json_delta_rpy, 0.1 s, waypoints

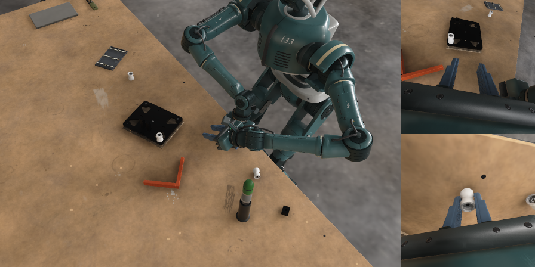R 371 118 28, 25 11 -96, -38 92 0, 24. L 477 107 166, 26 -83 -49, -95 -30 1, 36. Base. Camera 988 813 1256, -34 -52 -78, -83 55 0

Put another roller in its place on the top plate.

{"right": {"position": {"x": -0.9, "y": -0.2, "z": 24.2}, "rotation": {"roll": 0.0, "pitch": 0.1, "yaw": 0.0}, "grip": 0.14}, "left": {"position": {"x": -21.6, "y": 40.5, "z": 8.1}, "rotation": {"roll": 0.5, "pitch": 0.2, "yaw": -0.3}}, "base": {"forward": 0.7, "left": 0.2, "turn_left": 0.0}}
